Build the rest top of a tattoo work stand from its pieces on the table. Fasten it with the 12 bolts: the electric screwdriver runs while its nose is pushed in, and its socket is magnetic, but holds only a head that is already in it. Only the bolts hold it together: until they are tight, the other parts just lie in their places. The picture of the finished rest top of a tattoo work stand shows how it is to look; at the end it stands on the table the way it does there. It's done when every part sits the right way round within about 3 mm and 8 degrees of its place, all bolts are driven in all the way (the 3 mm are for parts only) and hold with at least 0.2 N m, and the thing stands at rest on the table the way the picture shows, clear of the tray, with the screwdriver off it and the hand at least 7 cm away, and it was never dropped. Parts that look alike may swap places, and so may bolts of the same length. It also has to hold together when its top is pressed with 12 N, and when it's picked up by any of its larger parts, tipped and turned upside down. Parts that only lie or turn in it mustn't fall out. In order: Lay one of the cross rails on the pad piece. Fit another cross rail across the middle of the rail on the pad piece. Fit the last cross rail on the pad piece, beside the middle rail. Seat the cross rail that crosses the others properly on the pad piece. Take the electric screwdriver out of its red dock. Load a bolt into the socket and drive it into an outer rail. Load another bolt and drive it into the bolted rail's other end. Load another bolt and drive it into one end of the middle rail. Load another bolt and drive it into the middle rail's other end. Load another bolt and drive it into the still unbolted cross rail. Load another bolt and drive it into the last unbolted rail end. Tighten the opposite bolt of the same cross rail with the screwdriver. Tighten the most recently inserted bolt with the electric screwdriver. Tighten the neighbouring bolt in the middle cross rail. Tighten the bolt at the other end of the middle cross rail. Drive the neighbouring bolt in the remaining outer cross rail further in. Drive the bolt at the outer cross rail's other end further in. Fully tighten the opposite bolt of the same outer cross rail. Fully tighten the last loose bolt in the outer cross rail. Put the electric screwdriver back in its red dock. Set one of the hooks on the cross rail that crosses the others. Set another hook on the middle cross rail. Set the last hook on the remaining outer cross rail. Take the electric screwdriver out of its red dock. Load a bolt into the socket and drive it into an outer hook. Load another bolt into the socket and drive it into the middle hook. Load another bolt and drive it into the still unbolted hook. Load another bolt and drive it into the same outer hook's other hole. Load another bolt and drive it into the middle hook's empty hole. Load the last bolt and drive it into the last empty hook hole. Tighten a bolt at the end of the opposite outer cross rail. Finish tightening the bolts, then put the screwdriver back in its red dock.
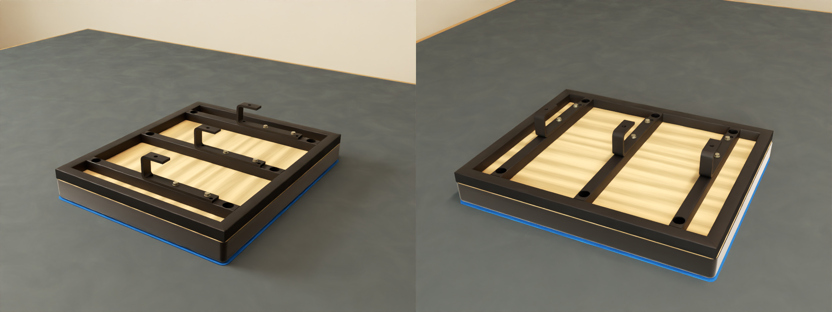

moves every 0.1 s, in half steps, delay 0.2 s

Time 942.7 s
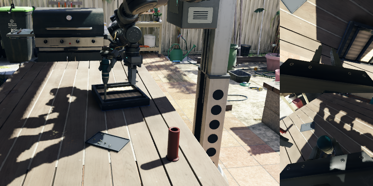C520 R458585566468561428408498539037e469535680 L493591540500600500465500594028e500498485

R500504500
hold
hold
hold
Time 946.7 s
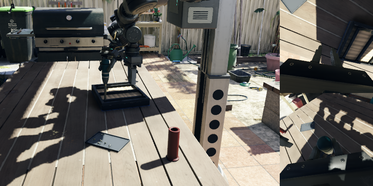C520 R458585566468562428408498539036e469535680 L493591540500600500465500594028e500498485

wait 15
R502502500
R502498500
R502496500
R502496498
R502496498
hold
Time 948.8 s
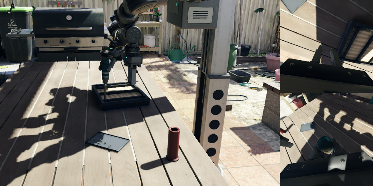C520 R458584566468562428408498539036e469535680 L493591540500600500465500594028e500498485

hold
hold
hold
hold
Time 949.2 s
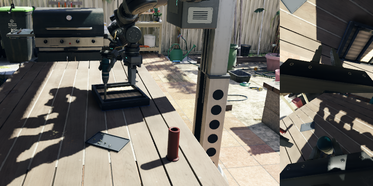C520 R458584566468562429408498539036e469534680 L493591540500600500465500594028e500498485

hold
hold
hold
hold
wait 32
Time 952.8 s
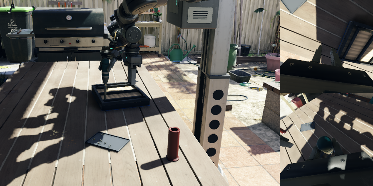C520 R458584566468563429408498539036e469534680 L493591540500600500465500594028e500498485

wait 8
R502494502
R502492502
R502488500
hold
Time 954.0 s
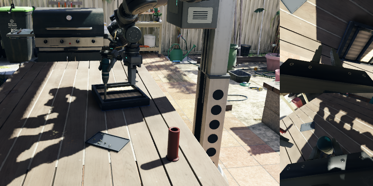C520 R458584566468562429408498539036e469534680 L493591540500600500465500594028e500498485

hold
hold
hold
hold
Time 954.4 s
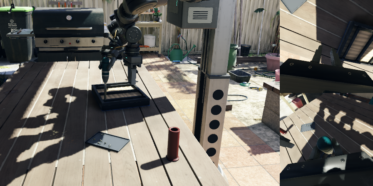C520 R458583566468562428408498539036e469534680 L493591540500600500465500594028e500498485

hold
hold
hold
hold
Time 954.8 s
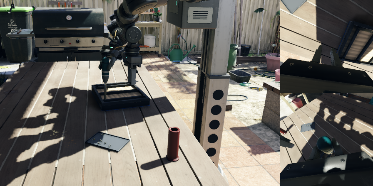C520 R458583566468562428408498539036e469534680 L493591540500600500465500594028e500498485

hold
hold
hold
hold
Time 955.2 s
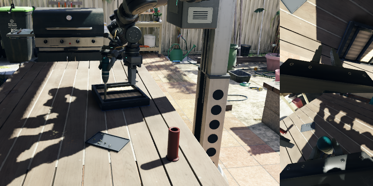C520 R458583566468562428408498539036e469534680 L493591540500600500465500594028e500498485

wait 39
R500494502
R500492502
R500484502
R502474502
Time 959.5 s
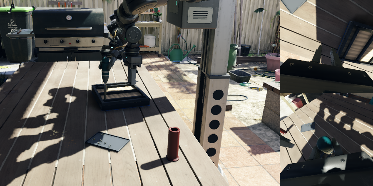C520 R458582566469562428408499539036e469533680 L493591540500600500465500594028e500498485

R502460502
R502450502
R500446502
R500446500
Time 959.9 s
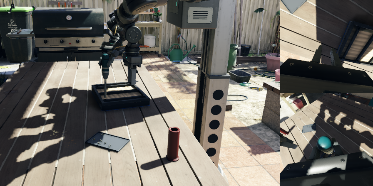C520 R458576566469562428408499539036e467530680 L493591540500600500465500594028e500498485

R500458500
R500468498
R500484500
hold
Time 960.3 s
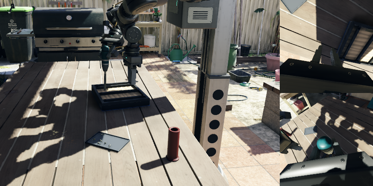C520 R458568566469562428408499539036e465525679 L493591540500600500465500594028e500498485

hold
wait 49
B500500501
R504498498 L504500498 B501500506
R507498487500498500500 L509500491500496500500 B501500516
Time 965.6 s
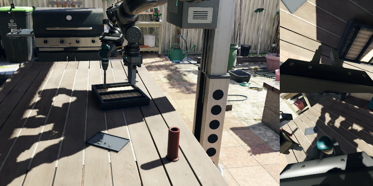C520 R458567566469562428408499539036e464524679 L493591540500600500465500594028e500498485

R512498475500494500500 L519500481500494500500 B502500527
R520498463500490500500 L527500473500492500500 B503500537
R525496459500490502500 L531500471500490500500 B504500546
R524498462500490502500 L530500476500490500500 B504500553
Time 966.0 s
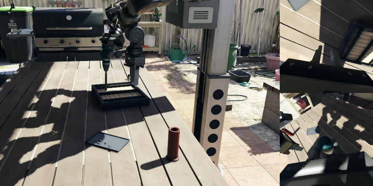C520 R461567557475562426405499532036e460524667 L499591533500600500457500590028e512498477

R523498469500492500500 L531500481500492500500 B505500561
R524498474500492500500 L529500484500492500500 B506500567
R525496477500492500500 L528500485500492500500 B506500574
R522498480500494500500 L524500488500494500500 B506500578
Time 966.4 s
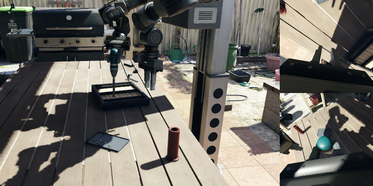C520 R477567532492562422400499510036e453524640 L518591518500600500438500579028e542498465

R521498482500494500500 L523498491500494500500 B506501582
R520498489 L518498495 B507501583
R512496496 L513498498500496500500 B507501584
B507501581
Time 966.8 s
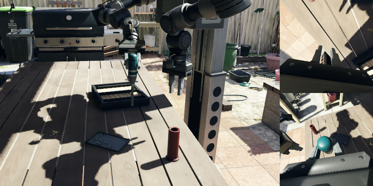C520 R502567507513562423402499482036e452523606 L546592505501600500419500558028e582498460

L499500502500500500500 B506501579
R494498506 L492498502 B506501576
R489498505 L489498502500502500500 B506501572
R485498506500502500500 L486498502500504500500 B506500566
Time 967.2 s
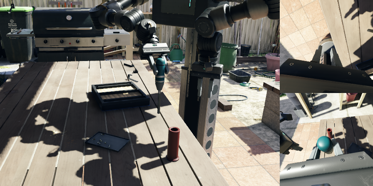C520 R529567492531562428409499459036e456523577 L572592500500600501407500537028e618498465

R479496506500504500500 L482500500500506500500 B505500560
R473496508500506500500 L476500497500506500500 B504500552
R467496507499508499500 L473498496500506500500 B503500544
R464498508499508499500 L469498496500508500500 B502500533
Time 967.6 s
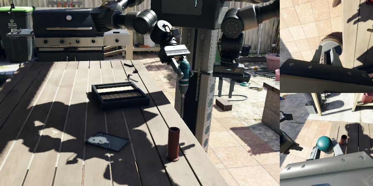C520 R548567485543563435417499444036e461523557 L589592500500600501402500521028e639498473

R460498508500508500500 L465498496497508500500 B502500524
R455498508500510500500 L461500493497510500500 B501500514
R454498506500510500500 L461500493500510500500
R457498506500510500500 L462500494500510500500
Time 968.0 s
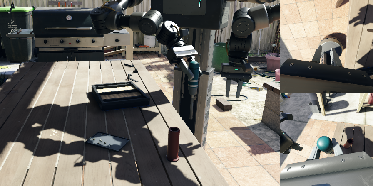C520 R553566484546562437419499441036e460524551 L593591500500600500402500517028e642498476

R468496507 L470498498500506500500
R482496504500504500500 L483498498500504500500
R491498502 L492498499e489492496
hold
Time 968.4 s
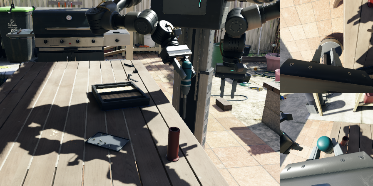C520 R546567485542562434417499445036e456524553 L587591499500600500403500522028e637498475

L501500502
L501500502
hold
hold
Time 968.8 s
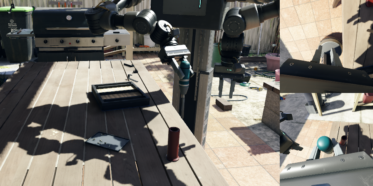C520 R545567485542563434416499446036e455524553 L586591499500600500403500523028e635498475

hold
hold
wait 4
R500496500
R503486498500502500500
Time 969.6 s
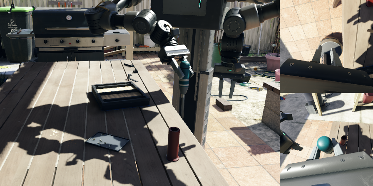C520 R545567485542563434416499446036e455524553 L586591499500600500403500523028e636498475

R507472492503504500500
R513456485504504502500
R516446482505506503500
R516448482504506502500
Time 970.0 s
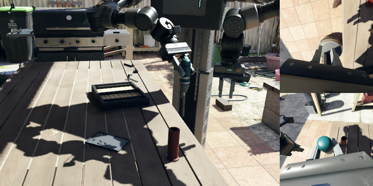C520 R546562483540564434415499447036e457520550 L586591499500600500403500523028e636498475

R513460487504504502500
R505478493503502500500
hold
hold
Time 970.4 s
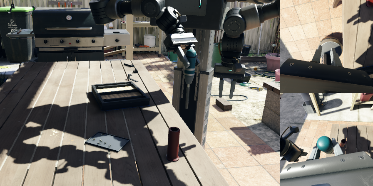C520 R549555480537566435414500450036e462512545 L586592499500600500403500523028e636498475

hold
hold
hold
hold
hold
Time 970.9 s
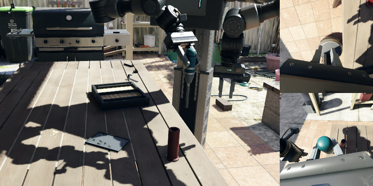C520 R548554480538566435413500450036e462512545 L586591499500600500403500523028e636498475

hold
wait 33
R493498488
R484498470
R469498441
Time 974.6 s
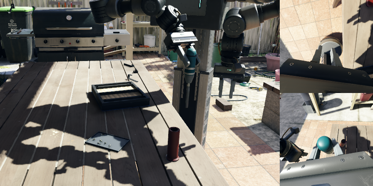C520 R548554480538566435414500450036e462512545 L586591499500600500403500523028e636498475

R456500415
R448502398
R446504395
R456512418
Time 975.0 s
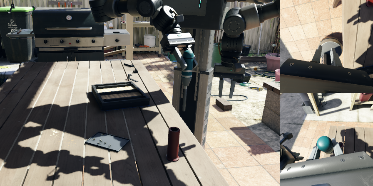C520 R542555467538566435414500450036e463511545 L586591499500600500403500523028e636498475

R470524445
R487538474
R495548491
R500556500
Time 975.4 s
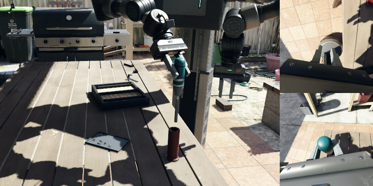C520 R535558453538566435414500450036e465510543 L586592499500600500403500523028e636498475

R500562503
R498568504
R498568504
R499570506
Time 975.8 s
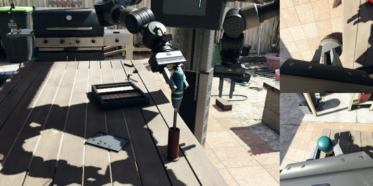C520 R534569452538566435414500450036e467516544 L586591499500600500403500523028e636498475

R500566503
R500554503
R501536502
R501520502
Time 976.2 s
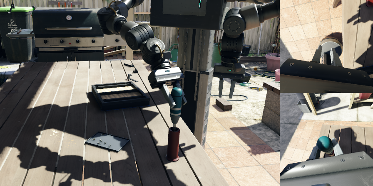C520 R534584452538566435414500450036e471526546 L586591499500600500403500523028e636498475

R500512503
hold
hold
R500498500
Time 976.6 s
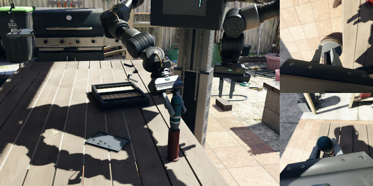C520 R534589452538566435414500450036e472527547 L586591499500600500403500523028e636498475

hold
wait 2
R500498503
R500502503
R498506501
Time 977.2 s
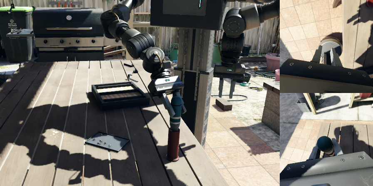C520 R534589452538566435414500450036e472527547 L586591499500600500403500523028e636498475

R498506501
R498504501
hold
hold
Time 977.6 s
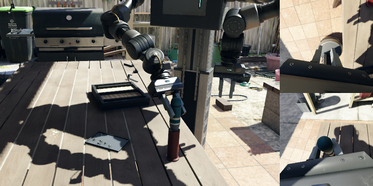C520 R534590452538566435414500450036e473528547 L586591499500600500403500523028e636498475

hold
hold
hold
R500504500500500500524
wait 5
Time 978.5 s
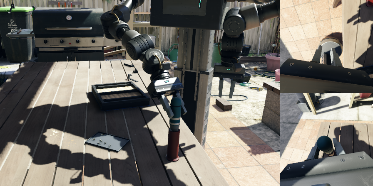C520 R534591452538566435414500450051e473528547 L586591499500600500403500523028e636498475

R498496504500500500510
R494488512
R486476521
R477460538
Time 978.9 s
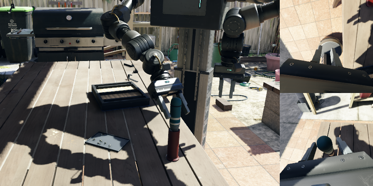C520 R534590452538566435414500450070e471528547 L586591499500600500403500523028e636498475

R469448552
R467444559
R471448553
R478460540
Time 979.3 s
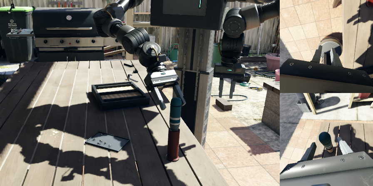C520 R529582460537566435413500450070e459525552 L586591499500600500403500523028e636498475

R487474525
hold
hold
hold
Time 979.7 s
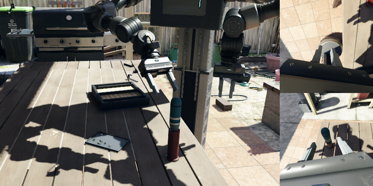C520 R525575468538566435413500450070e452522555 L586591499500600500403500523028e636498475

hold
hold
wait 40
R497500502 L497500500 B499500495
R487500505498502501500 L489500499500502500500 B496500486
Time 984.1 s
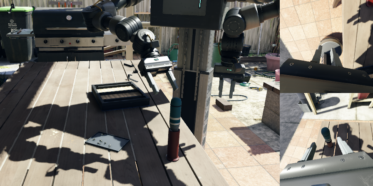C520 R525575468538566435414500450070e452522555 L586591499500600500403500523028e636498475

R470498511498506501500 L476498499500506500500 B493500474
R455498518500510500500 L463498499500510500500 B491500463
R446498522500510500500 L456496501500510500500 B488501453
R446500524499510499500 L456498502500510500500 B485501445
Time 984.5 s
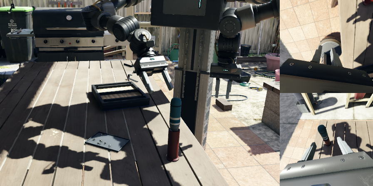C520 R516575473532566432410499457070e446522567 L579592500500600501405500530028e624498472

R451500525500510500500 L460498502500510500500 B483501437
R462498525500508500500 L468500505500508500500 B482501431
R469498524500508500500 L471500506499508502500 B481501425
R473500522 L475500506499506502500 B479502421
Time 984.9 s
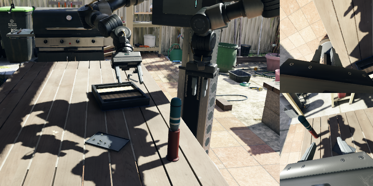C520 R487575495516566426402499479070e439523602 L555591506500600501415500552028e593498471

R479500520500506500500 L480498508500506500500 B479502419
R486500515 L486498508 B479502419
R498498508 B479502422
R501500498 L501500498 B479502422
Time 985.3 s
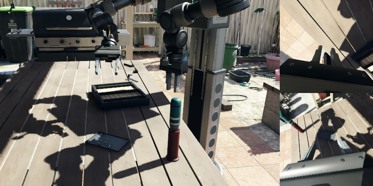C520 R464575524497566425400500503070e441523635 L533592519500600501430500571028e568498476

R507498494 L508500497 B480501427
R509500486500498500500 L511500493499498502500 B482501432
R512500478500496500500 L516500488500496500500 B484501439
R512500472500494500500 L518500483500494500500 B486501446
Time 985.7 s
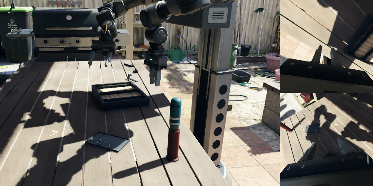C520 R451575561478566428404500529070e458523677 L516591539501600500450500587028e536498489

R516500466500492500500 L522502479500492500500 B489501456
R517500458500492500500 L525502475500492500500 B491501466
R520500452500492500500 L529502472500490500500 B494501477
R522500445500490500500 L530500470500490500500 B497500488
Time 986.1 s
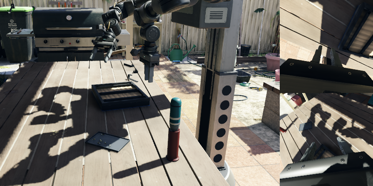C520 R449575577471566430408500538070e468523689 L512591548500600500459500591028e527498495

R523500445500488500500 L532500470500490500500
R518500453502490500500 L527500473500490500500
R511500468502494500500 L521502481
R509498482500496500500 L512500491500496500500
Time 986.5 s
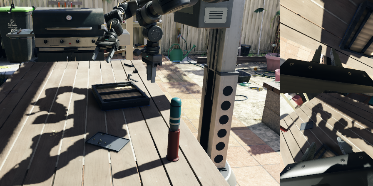C520 R453575573473566429406500535070e472523684 L516591546500600500457500590028e530498492

R504500494 L506500498
Le498492500
R500500500 L500500500
hold
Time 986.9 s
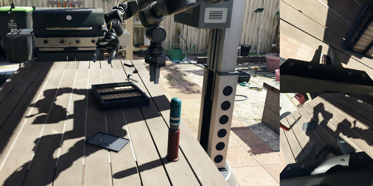C520 R454575569475566429406500533070e473523682 L518591544500600500454500589028e532498490

hold
hold
hold
hold
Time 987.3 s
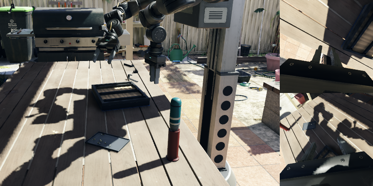C520 R454575569475566429406500533070e473523682 L518592544500600500454500589028e532498490

hold
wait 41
R504504510500504496500
R505508526502508490492
R510518551503518480500
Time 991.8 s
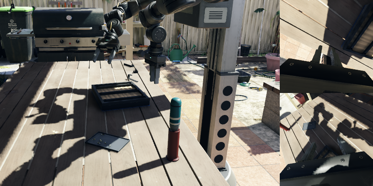C520 R454575569475566429406500533070e473523682 L518591544500600500454500589028e532498490

R515526575505526470500
R522534597506534462500
R521534609508538460500
R525540615508542458500
